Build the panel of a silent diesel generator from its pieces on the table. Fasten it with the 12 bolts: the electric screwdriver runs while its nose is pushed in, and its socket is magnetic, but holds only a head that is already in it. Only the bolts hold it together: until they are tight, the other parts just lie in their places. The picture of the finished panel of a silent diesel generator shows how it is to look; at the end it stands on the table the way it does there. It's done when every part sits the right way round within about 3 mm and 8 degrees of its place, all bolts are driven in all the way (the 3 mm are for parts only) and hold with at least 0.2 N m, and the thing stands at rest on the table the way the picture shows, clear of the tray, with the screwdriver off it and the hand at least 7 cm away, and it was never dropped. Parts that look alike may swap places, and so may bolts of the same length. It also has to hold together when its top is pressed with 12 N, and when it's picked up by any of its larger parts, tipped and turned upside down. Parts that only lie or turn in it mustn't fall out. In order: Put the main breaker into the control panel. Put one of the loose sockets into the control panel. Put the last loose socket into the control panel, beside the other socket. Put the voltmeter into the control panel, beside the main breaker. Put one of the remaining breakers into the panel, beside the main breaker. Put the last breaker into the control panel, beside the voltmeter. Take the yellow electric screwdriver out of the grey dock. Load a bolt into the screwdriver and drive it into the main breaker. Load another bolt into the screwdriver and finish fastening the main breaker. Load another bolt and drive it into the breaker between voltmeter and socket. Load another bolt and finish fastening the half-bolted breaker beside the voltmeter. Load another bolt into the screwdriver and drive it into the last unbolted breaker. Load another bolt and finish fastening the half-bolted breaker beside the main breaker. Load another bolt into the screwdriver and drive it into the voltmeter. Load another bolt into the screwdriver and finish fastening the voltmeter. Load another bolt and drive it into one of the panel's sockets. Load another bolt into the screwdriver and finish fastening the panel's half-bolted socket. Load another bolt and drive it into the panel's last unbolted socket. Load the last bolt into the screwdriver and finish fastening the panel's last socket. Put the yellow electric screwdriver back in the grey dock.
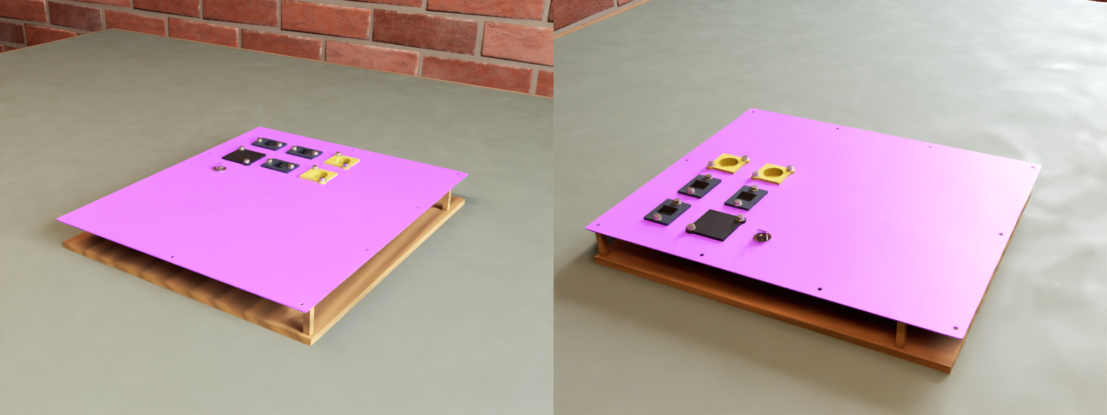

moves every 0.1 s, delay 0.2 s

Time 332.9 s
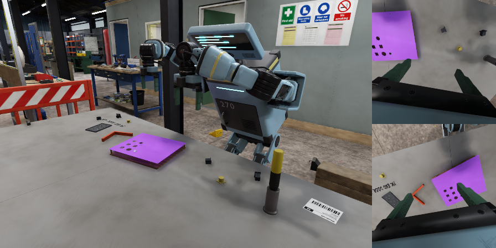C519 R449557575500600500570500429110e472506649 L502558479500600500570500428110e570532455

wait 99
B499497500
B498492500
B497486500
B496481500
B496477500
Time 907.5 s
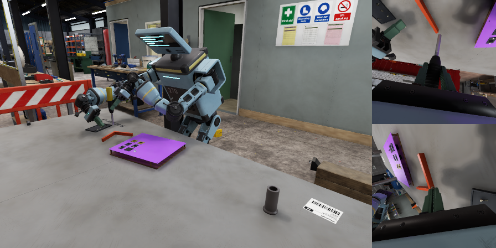C519 R371617587567566465436575519002e379573668 L392582564441570460556500417030e484587564

R510496490471486504500
R510496490470487506500 L500499501500499500500
R510497489470489507500
R510497490469490507500
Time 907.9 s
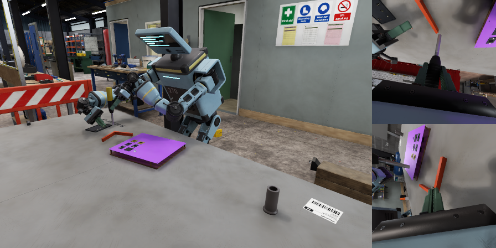C519 R375616583573552456434569470002e381578668 L392582564441570460556500417030e484587564

R510496490469491508500
R511496490470493509500
R511496489472495508500
R512497488477496507500
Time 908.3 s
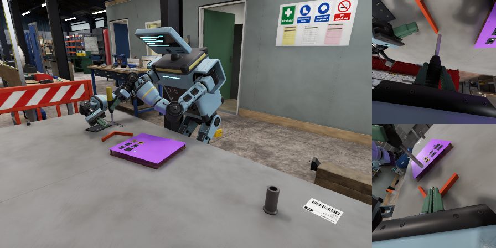C519 R380614578576538447435538434002e384583669 L392582565441570460557500418030e484587564

R514499488483497506500
R517500486489498504500
R517500485495499502500
R516500486
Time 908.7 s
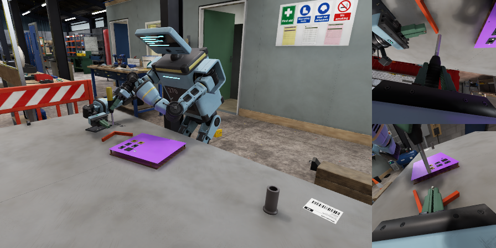C519 R385613573576526440437505422002e387589669 L392582565441570460557500418030e484587564

R514501488
R510501492
R507500495
hold
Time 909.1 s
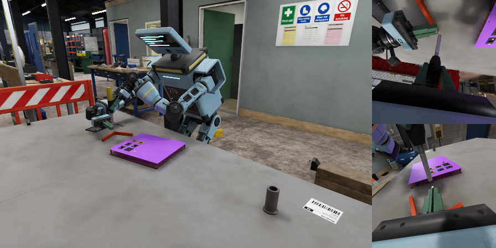C519 R392613567576525440438500421002e390590665 L392582565441570460557500418030e484587564

hold
hold
hold
hold
Le502493492
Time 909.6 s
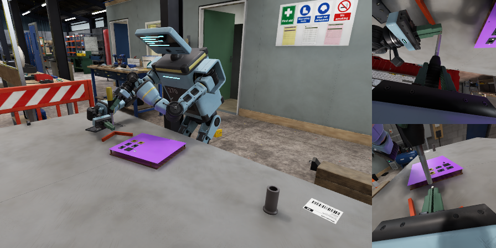C519 R394613565576525440438500422002e391590665 L392582565441570460557500418030e484587564

Le505483482
Le506475476
Le506472476
Le506470478
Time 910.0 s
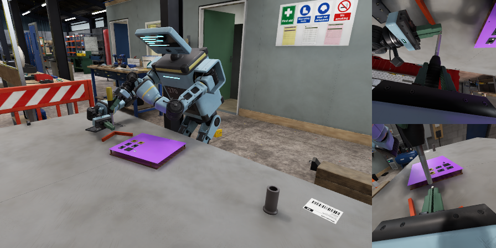C519 R394613565576525440438500422002e391590665 L392582565441570459557500418030e485583560

Le505468481
Le505467483
Le504466485
Le504465488
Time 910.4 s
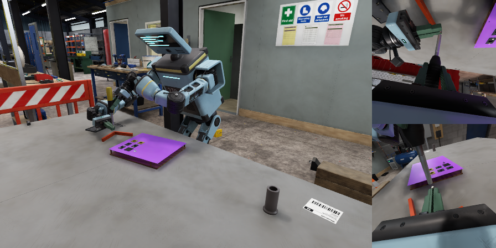C519 R394613565576525440438500422002e391590665 L392582565441570459557500418030e487570551

R500500500 Le503464491
Le502465493
Le502478496
hold
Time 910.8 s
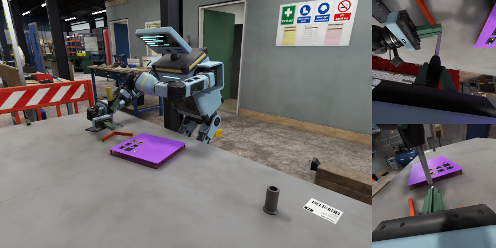C519 R394613565576525440438500422002e391590665 L392582565441570459557500418030e489555546

hold
hold
L500499500
hold
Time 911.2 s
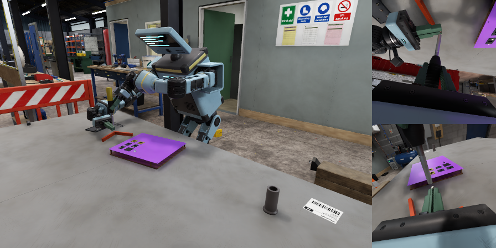C519 R394613565576525440438500422002e391590665 L392582564441570460557500418030e489549545

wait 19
L500500500
L500502500
L500504499
L500504499
R500499500 L500504499
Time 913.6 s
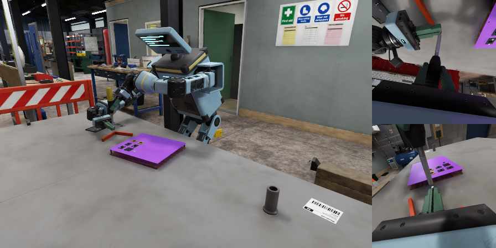C519 R394613565576525440438500422002e391590665 L392583564441570460557500418030e489550545

L500503500
L501503500
L501503500
L500504500
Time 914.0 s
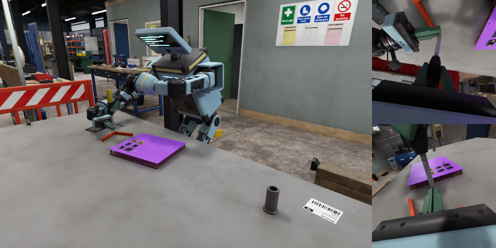C519 R394613565576525440438500422002e391590665 L392585564442570460557500418030e489551545

L500499500
hold
hold
hold
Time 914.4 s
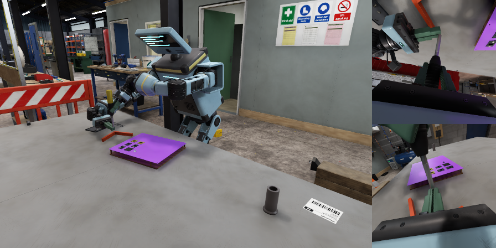C519 R394613565576525440438500422002e391590665 L392586564441570460557500418030e489552545

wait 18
L500499500500502500500
L500500500500504500500
L500500501500507500500
L500500501500511500500
L500500501500514500500
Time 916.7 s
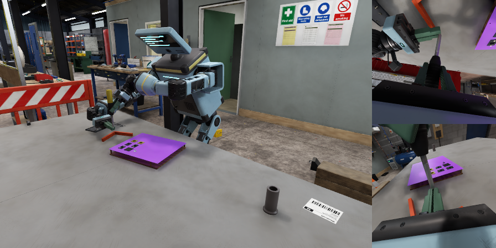C519 R394613565576525440438500422002e391590665 L392586564440570462554500416030e490552544

L499500501500516500500
L499500501500518500500
L500500501500518501500
L501499501500518501500
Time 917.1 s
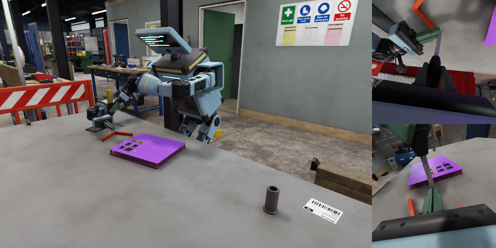C519 R394613565576525440438500422002e391590665 L392586564435571472539500408030e495552541

L501499501500518500500
L500499501500518500500
L500500502500518500500
L500500502499518500500
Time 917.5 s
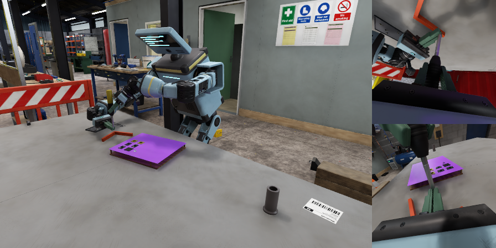C519 R394613565576525440438500422001e391590665 L392586565429570494508500400030e501553537

L500500502499518500500
L500500501500518500500
L501500501500518500500
L501500501500518500500
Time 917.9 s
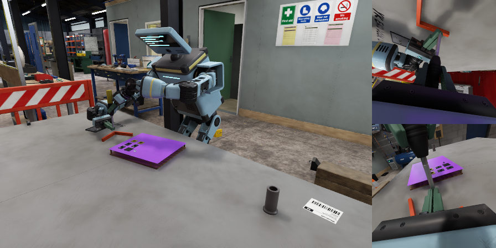C519 R394613565576525440438500422001e391590665 L392586566430570514481500402030e504554536

L501500501500518500500
L501500501500518500500
L501500502499518500500
L500500501500511501500
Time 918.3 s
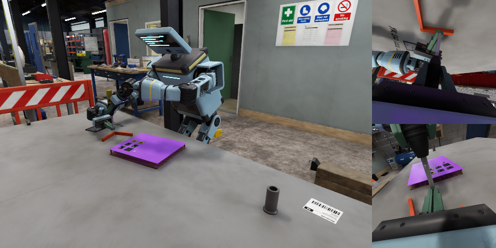C519 R394613565576525440438500422002e391590665 L392586566437570533454501411030e503556537

L500500500500496500500
L500500499500487500500
L500499499500488500500
L500500499500492500500
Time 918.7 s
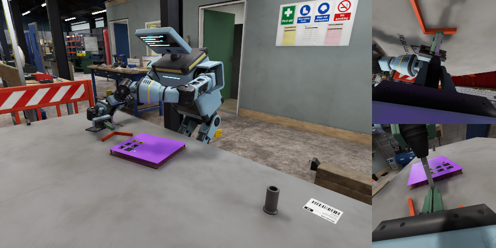C519 R394613565576525440438500422001e390590665 L392586566441570540444500417030e501558538

hold
L500500500500499500500
hold
hold
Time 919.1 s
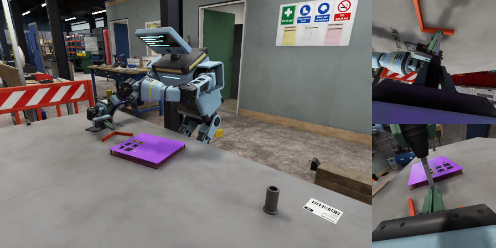C519 R394613565576525440438500422001e391590665 L392586566437570532455500411030e503557537

hold
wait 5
R500499500500500500515
R500500500500500500508
hold
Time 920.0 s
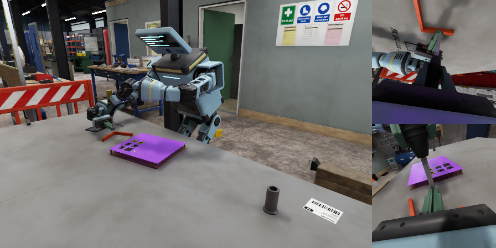C519 R394613565576525440438500422002e391590665 L392586566437570532455500411030e503557537

hold
hold
hold
hold
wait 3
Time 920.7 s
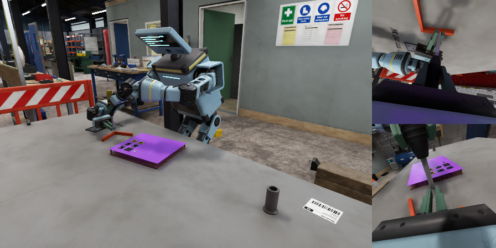C519 R394613565576525440438500422009e391590665 L392587566437570532455500411030e503557537

hold
hold
hold
hold
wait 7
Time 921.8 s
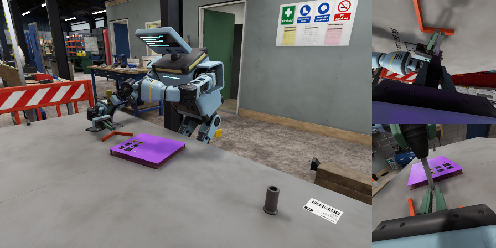C519 R394613565576525440438500422009e391590665 L392586566437570532455500411030e503557537

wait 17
R500499501
R497499503 L501497500
R493498506 L502496499
R488496509 L505495495500498500500
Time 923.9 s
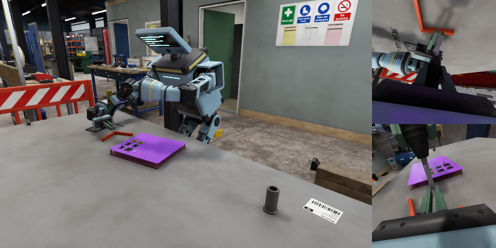C519 R394613565576525440438500422009e390590665 L392586566437570532455500411030e503557537

R484495513501500501500 L509496490500495500500
R480496519504501505500 L517498482500492501500
R477499523508501509500 L525501475500490501500
R475502525513502514500 L531504468500487500500
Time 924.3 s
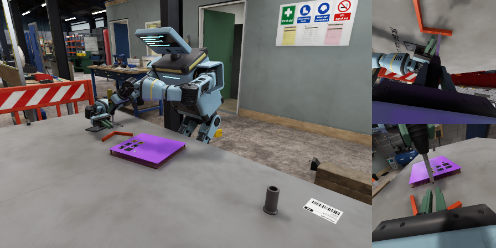C519 R390612568576525440438500422009e388589667 L393585565436570531457500410030e505556536

R473504526518503519503 L534507464500485500500e541498489
R471506529521503522503 L536508462500484500500
R470507531523503524496 L535507464500485500500
R470507532524503525500 L531508468500487500500
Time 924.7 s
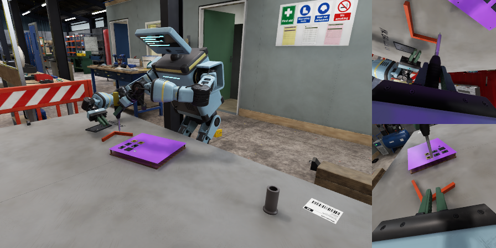C519 R379612579568547444436502424011e380583677 L405586553431570519474500404030e521556531

R470505533523503525500 L526508473500489500500
R469505532523504524500 L518508481500492500500
R469505531523504523500 L511507487500495500500e512499500
R474506527520503521500 L505506494
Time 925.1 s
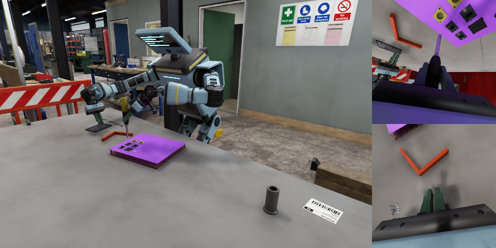C519 R365615594537587467430503428007e373572684 L421591536429570502497500400030e537557529

R480509521515502517500 L501503498500499500500
R486512516511501511500
R492512510507500506500
R497510504503500503500 L500499500
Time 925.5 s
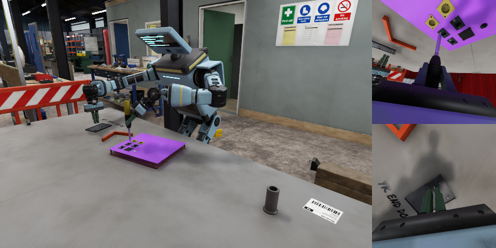C519 R354617605509599492426501432007e371566683 L424593533429570499502500400030e540557529

R500507500
hold
R500501500
hold
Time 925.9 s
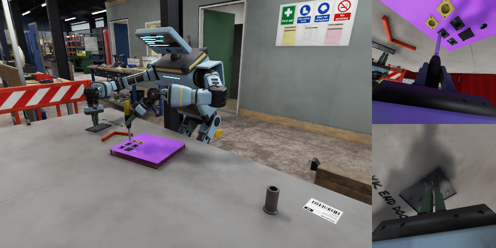C519 R351622609500600501426500433007e372566683 L423594532429570499502500400030e540557529

hold
hold
hold
hold
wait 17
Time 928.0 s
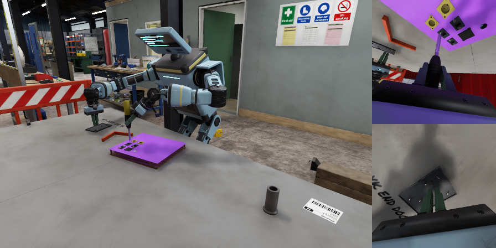C519 R351623609500600500426500433007e372566683 L423594532429570499502500400030e540557529

hold
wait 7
L500501501
L499503501
L499504501
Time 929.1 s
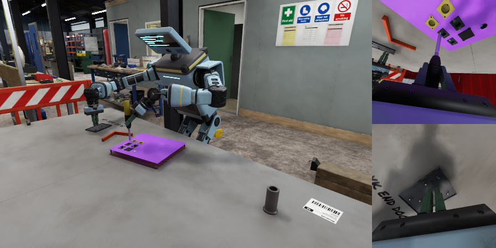C519 R351623609500600500426500433007e372566683 L423594532429570499502500400030e540557529

L499503500
L500503500
L500503500
L500499500
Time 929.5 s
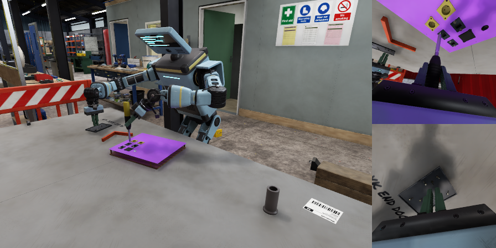C519 R351623609500600500426500433007e372566683 L423595533429570499502500400030e539558530

hold
hold
hold
hold
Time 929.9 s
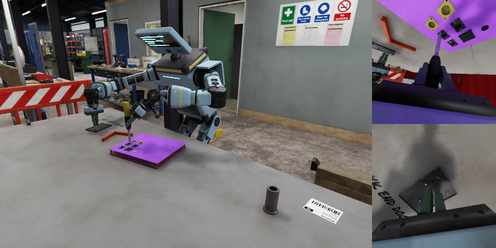C519 R351623609500600500426500433007e372566683 L423596533429570499502500400030e539558530

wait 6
L501500500
L501501500
L500501499
hold
L500501499
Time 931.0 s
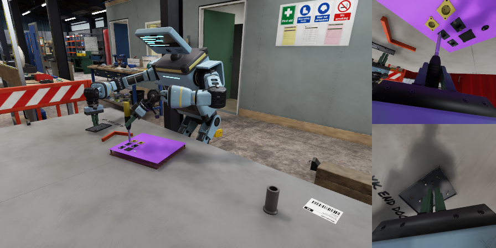C519 R351623609500600500426500433007e372566683 L423596533428570499502500400030e539558530

L501501499
hold
L501500500
L501500501
hold
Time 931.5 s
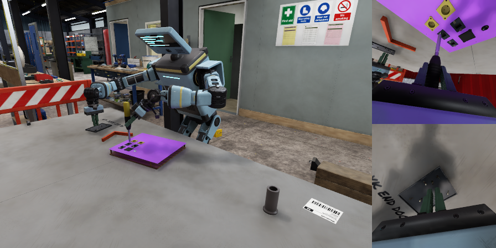C519 R351623609500600500426500433007e372566683 L423596532428570499502500400030e540558530

L499498501
L498499500
hold
L500500500
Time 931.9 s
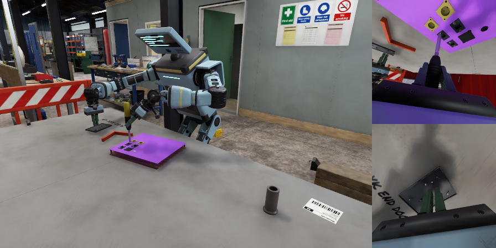C519 R351623609500600500426500433007e372566683 L423596533429570498502500400030e539558530

L501500500
hold
hold
hold
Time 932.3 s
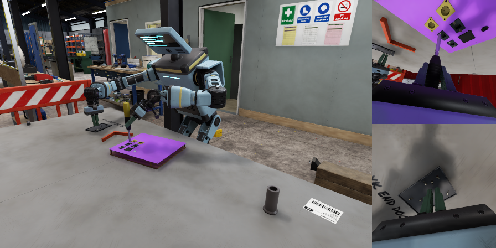C519 R351623609500600500426500433007e372566683 L423596533429570499502500400030e539558530

hold
Le498541509
hold
hold
hold
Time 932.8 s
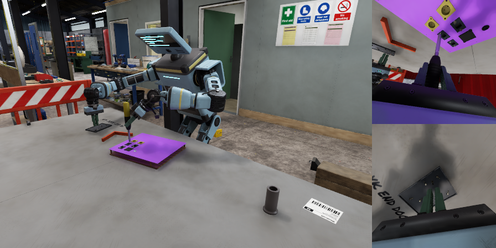C519 R351623609500600500426500433007e372566683 L423596533429570499501500400030e539563530

hold
L500500500
L500501500
hold
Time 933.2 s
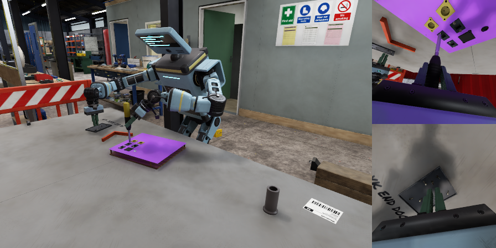C519 R351623609500600500426500433007e372566683 L423596532429570499502500400030e539569532

L500500500
L500500500
hold
L500501500
